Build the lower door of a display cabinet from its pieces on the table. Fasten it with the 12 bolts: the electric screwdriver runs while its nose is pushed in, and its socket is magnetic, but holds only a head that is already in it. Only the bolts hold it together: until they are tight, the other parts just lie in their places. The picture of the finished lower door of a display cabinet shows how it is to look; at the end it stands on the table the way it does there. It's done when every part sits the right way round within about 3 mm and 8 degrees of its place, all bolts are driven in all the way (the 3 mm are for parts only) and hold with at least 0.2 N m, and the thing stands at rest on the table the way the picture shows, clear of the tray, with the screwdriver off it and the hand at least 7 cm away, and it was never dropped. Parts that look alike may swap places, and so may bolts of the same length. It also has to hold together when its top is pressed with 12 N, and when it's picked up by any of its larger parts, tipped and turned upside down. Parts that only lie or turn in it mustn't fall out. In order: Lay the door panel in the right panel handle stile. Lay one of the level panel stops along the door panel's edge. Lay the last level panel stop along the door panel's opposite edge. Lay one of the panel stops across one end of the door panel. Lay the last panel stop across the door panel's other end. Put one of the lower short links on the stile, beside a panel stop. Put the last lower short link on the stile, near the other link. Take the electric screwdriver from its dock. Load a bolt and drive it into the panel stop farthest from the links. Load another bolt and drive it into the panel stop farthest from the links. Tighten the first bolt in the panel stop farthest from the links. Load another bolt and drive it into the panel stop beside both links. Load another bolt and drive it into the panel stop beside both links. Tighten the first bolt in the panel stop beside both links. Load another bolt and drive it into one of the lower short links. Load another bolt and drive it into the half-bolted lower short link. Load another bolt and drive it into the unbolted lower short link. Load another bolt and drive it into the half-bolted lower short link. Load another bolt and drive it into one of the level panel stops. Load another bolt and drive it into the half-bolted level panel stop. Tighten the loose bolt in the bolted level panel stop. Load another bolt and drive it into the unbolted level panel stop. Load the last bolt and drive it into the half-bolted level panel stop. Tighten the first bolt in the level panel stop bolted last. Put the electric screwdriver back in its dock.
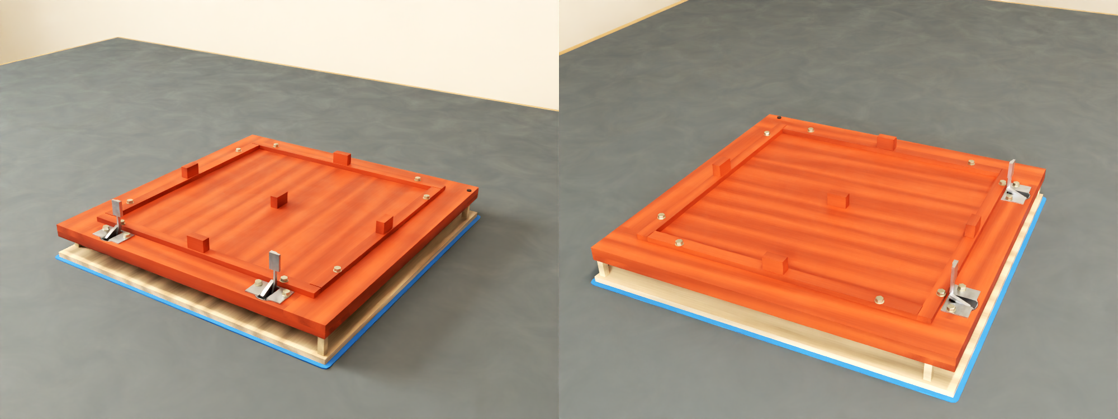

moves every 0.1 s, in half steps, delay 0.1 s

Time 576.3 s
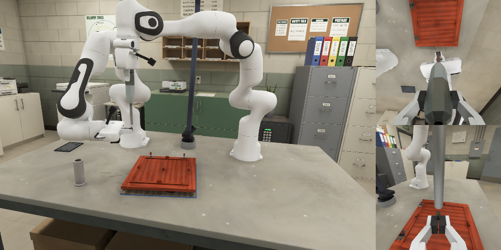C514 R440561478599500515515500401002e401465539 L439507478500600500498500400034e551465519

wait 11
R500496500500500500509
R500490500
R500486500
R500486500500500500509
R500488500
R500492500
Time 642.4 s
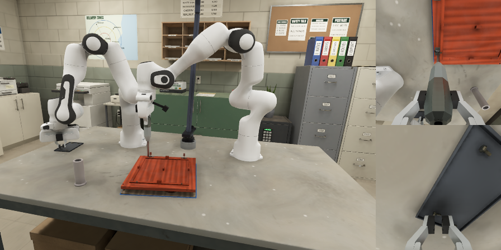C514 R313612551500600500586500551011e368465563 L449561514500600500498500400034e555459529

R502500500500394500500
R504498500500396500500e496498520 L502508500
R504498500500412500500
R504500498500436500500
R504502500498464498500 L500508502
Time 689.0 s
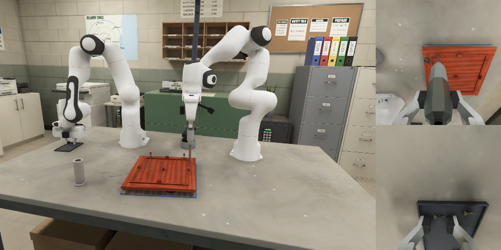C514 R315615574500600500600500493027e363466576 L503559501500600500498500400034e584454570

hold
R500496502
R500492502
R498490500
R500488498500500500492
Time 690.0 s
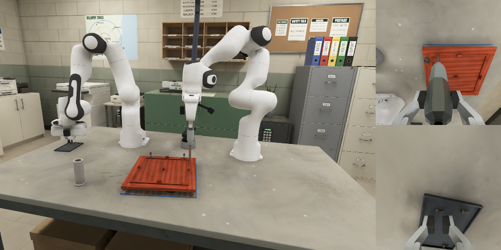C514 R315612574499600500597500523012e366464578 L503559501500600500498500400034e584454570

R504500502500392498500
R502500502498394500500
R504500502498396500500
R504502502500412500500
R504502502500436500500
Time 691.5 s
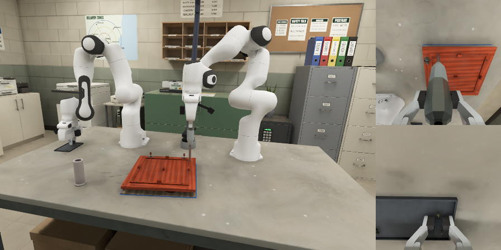C514 R317615575500600500507500600012e363466587 L503559501500600500498500400034e584454570

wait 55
R500500500500500500488 L500502500
L500498500
R500498500 L500488500
R500494500 L500478500
R500484498500502500500 L492460497e506506520
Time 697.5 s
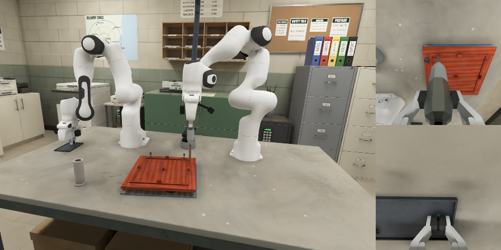C514 R317615575500600500507500600002e363466587 L503559501500600500498500400034e584454570

R503470492502506498500 L479446494
R508456479505512493500 L465436489
R513444465509522489500 L450430483
R519436450512532483500 L439428476
R530432435516538480500 L429428475
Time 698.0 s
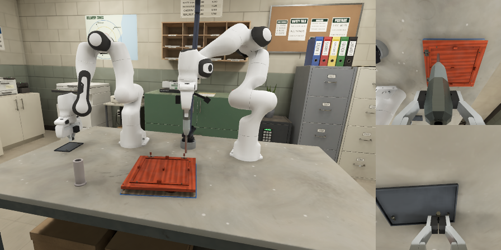C514 R319606571504600503516496599002e373460585 L496545499500600500498500400034e584454571

R537430424518542478500 L423432474
R540432422520544478500 L419434472
R546436421522544478500 L419438470
R552442420526544479500 L417440472
R556446418528542481500 L415444472
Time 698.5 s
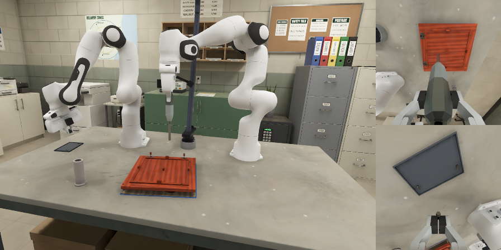C514 R328589553525596515550474583002e391453576 L476527491500600500498500400034e575452556

R558450420528542481500 L411446471
R560454420530542483500 L410450469
R564458419532540483500 L410452469
R568462419535538484500 L413456473
R568464421535538486500 L421462472
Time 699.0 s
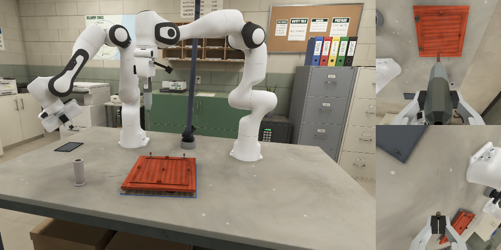C514 R344576532545585527571448547002e395453571 L453513483500600500498500400034e563456531

R573468422537536486500 L436472478
R577472422539536486500 L456482484
R581476426543534488500 L473488491
R583478427543532490500
R585480429543528490500
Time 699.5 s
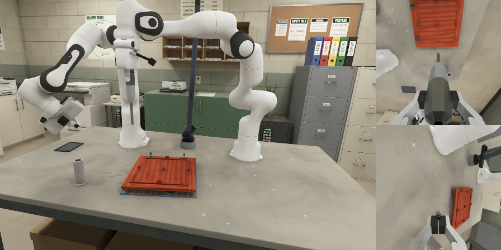C514 R364568512563569536573432500002e388456566 L439507478500600500498500400034e551465518

R588482431545528489500e455524468
R590486435547526491500
R590488437547524491500 L500498500
R595490440550522493500
R597494446550520493500
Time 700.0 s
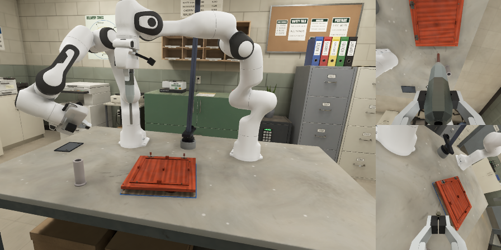C514 R387563494577547543564438455002e379462557 L438507478500600500498500400034e551465518

R600496450550518493500
R600500454552516495500
R602502458554514495500
R605506463554510495500e483542449
R604506472550508495500
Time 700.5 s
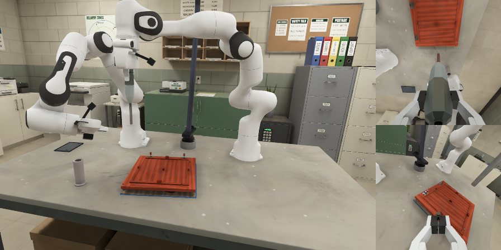C514 R413562482585522548553466422002e374470544 L438507478500600500498500400034e551465518

R599504480546506495500
R585500489538506498500
R566496497528504499500
R544490502516502498500
R524490504508502499500
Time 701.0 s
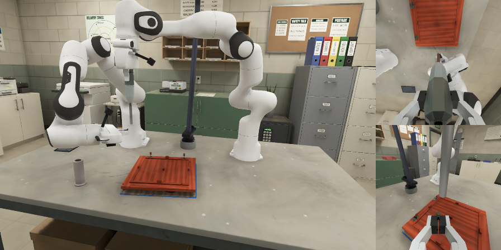C514 R437562477587502548549497413002e374477535 L438507478500600500498500400034e551465518

R512492503
hold
hold
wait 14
R498498500500500500509
R496492502
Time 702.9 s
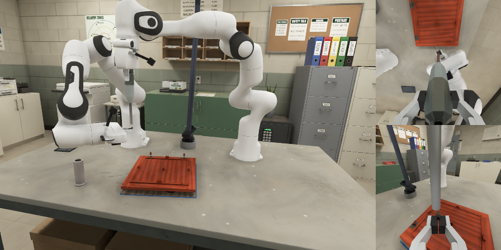C514 R440560478588500548548500412002e376476535 L438507478500600500498500400034e551465518

R496488504
R498486504500500500509
R500490502
R500492500
R498494498
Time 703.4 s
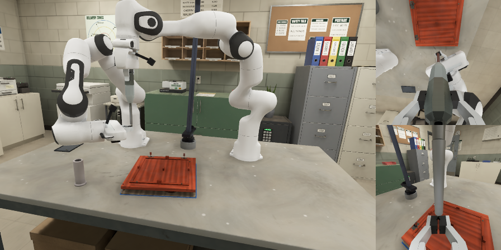C514 R440558479588500548548500412002e376474537 L438507478500600500498500400034e551465518

R498494498
R498494500500500500509
hold
R500496500
hold
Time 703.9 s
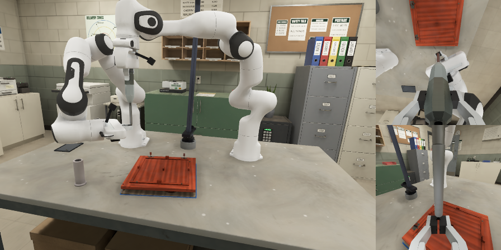C514 R439557479588500548548500412003e377474537 L438506478499600500498500400034e551465518

hold
hold
hold
hold
hold
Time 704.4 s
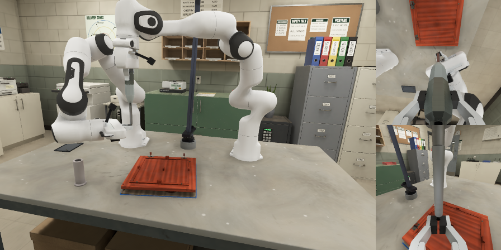C514 R439557479588500548548500412003e377474537 L438506478500600500498500400034e551465518

hold
hold
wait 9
L500500500500502500500
L500502500500524500500
L502502500500550500500
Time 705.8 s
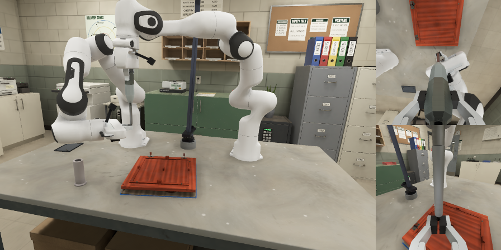C514 R439557479588500548548500412003e377474537 L438506478500600500497500400034e551465518

L502502500500570500500
L502500502500572500500
L500502502500516500500
L500502500500446500500
L500502498500406500500
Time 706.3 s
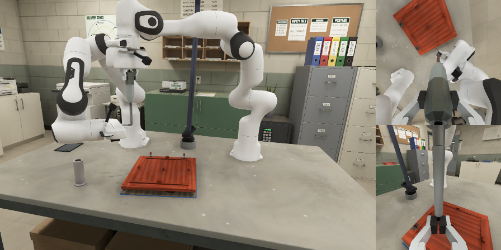C514 R439557479588500548548500412003e377474537 L439506478499600500455500411034e552465517

L500500498500396500500
L500500498500400500500
L500500500498418500500
L500500500498476500500
L500502500500538500500
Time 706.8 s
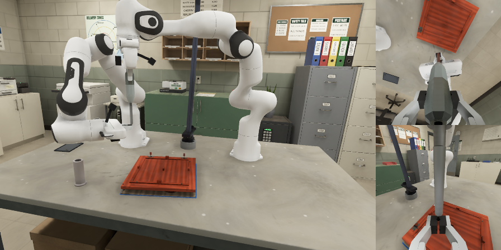C514 R439557479588500548548500412003e377474537 L439506478500600500540500408034e551465519

L500502500500566500500
L500502502500564500500e505502487
L500502502500540500500
L500502500500514500500
hold
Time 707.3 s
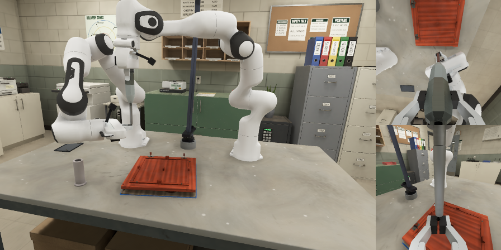C514 R439557479588500548548500412003e377474537 L439507478499600500499500400034e552465518

hold
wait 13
R500500500
R500504500
R500510500
R500514500
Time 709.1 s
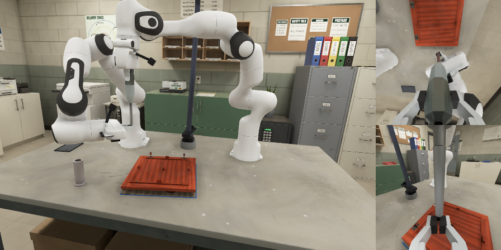C514 R439557479588500548548500412003e377474537 L439507478499600500498500400034e552465518

R500516500
R500512500
R500506500
R500504500
hold
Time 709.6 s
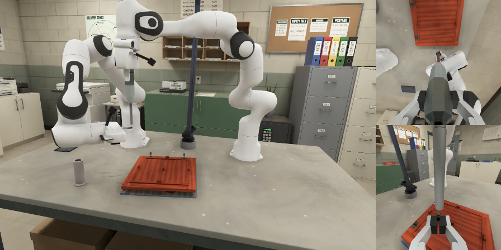C514 R439560479588500548548500412003e376476536 L439507478499600500498500400034e552465518

hold
hold
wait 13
R500494500
R500488498
R500488498
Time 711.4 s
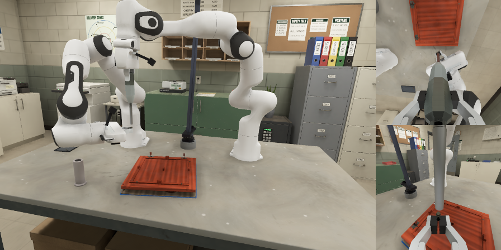C514 R439560479588500548548500412003e376476536 L439507478499600500498500400034e552465518

R500490500
R500492500
R502494500
R500494500
hold
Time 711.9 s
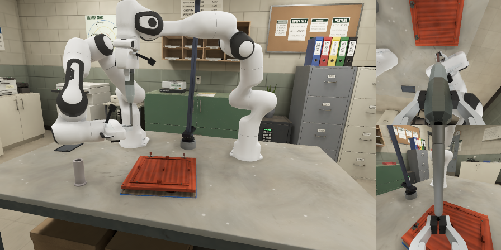C514 R439557478588500548548500412003e377474537 L439507478499600500498500400034e552465518

R498496500
R500496500
hold
hold
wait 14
L500500500500504500500
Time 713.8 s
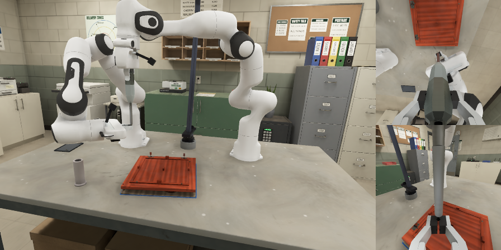C514 R439557478588500548548500412003e377474537 L439506478499600500498500400034e552465518

L500500500500526500500
L500500500500550500500
L502502500500568500500
L502502500500570498500
L500500502500516498500
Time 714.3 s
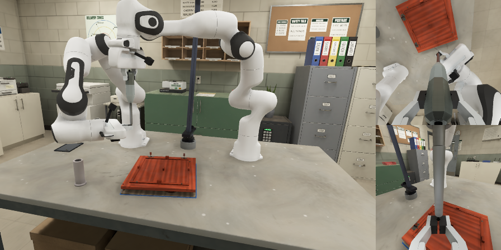C514 R439557478588500548548500412003e377474537 L439506478499600500459500409034e552465517

L500500500500448500500
L500500498500406500500
L500500498500394500500
L500500498500400500500
L502496498498418500500
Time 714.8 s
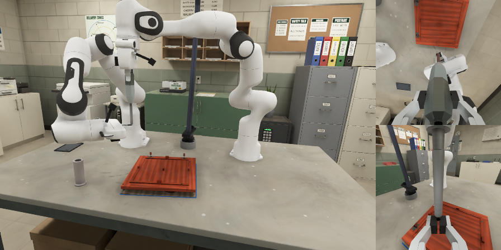C514 R439556478588500548548500412003e377474537 L439507478499600500518500402034e551465518

L500498500498478498500
L500498502498540498500
L500498500500566498500
L502498500500564500500
L500498500498540500500
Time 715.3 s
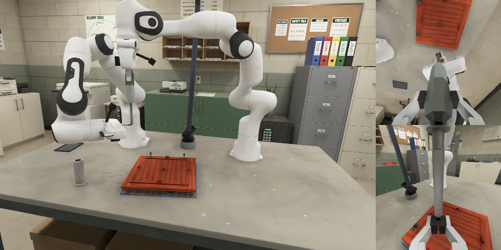C514 R439556478588500548548500412002e377474537 L439507478500600500509500400034e551465518

L500496500498514500500
hold
hold
R500500500
hold
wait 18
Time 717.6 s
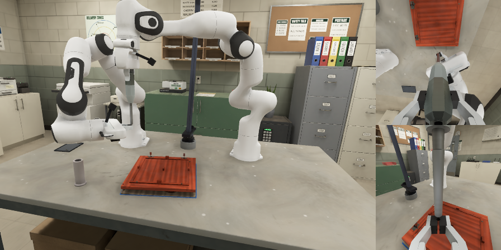C514 R439556478588500548548500412003e377474537 L439507478499600500498500400034e551465518

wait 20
R500502500500500500514
R500502500500500500507
hold
hold
R498500498
R491502495
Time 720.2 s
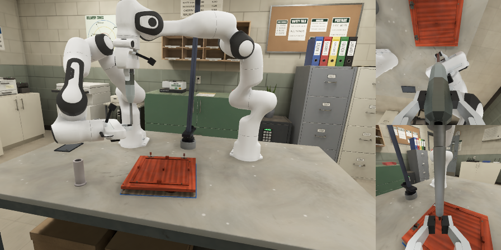C514 R439557478588500548548500412009e377474537 L439507478500600500498500400034e551465518

R479506494498500502500
R463510492496500504500e482508502 L500496500
R445516495493500507511 L506494497
R428524501487500511500 L516492494
R415526511481498516500 L535494488
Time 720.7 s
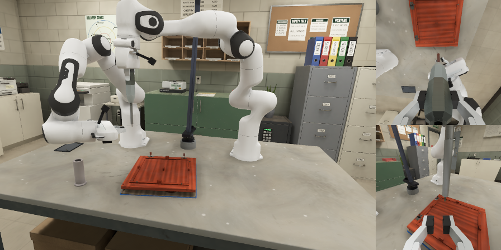C514 R430560477588505548548498412020e374475538 L440506478500600500498500400034e552465518

R404530522478498520500 L555502483
R400530530476498522500 L574514475
R399532538478498522500 L588528471
R402532544478496522500 L593538469
R406534548476494524500 L591544469
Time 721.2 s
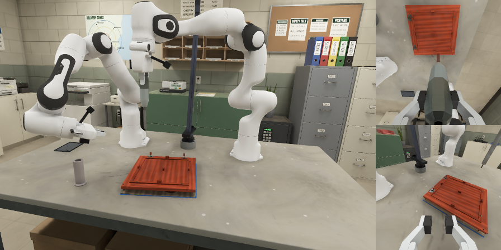C514 R404568484584530545550490414020e374470545 L457511472499600500497500400034e562457527

R411532551476494524500 L587550469
R413532557478494524500 L586554473
R414532561478494524500 L586556473
R418532562478494524500 L584558472
R420532566478494524500 L580564472
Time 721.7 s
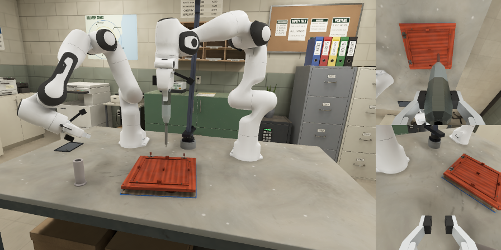C514 R380576498573555539556483419020e377464554 L480525464499600500497500400034e571453540

R423530570479492526500 L576568476
R425530574479492526500 L570568479
R427532574479492526500 L561568482
R429534577480492526500 L545560487
R434532579480490526500 L529550491
